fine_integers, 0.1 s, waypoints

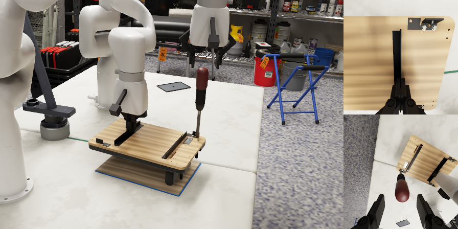R 522 -43 351, -3 8 -100, -95 -30 1, 62. L 311 -61 123, 0 -1 -100, -99 14 0, 1. Camera 670 -1010 610, -22 89 -40, 96 26 5
52234,-4306,35063,-24964,18255,1156,6211,31097,-6070,12342,20565,-23675,56,120

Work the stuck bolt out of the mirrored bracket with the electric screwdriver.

52301,-4221,34864,-26976,15207,946,6214,31055,-6127,12440,20716,-23636,5,1
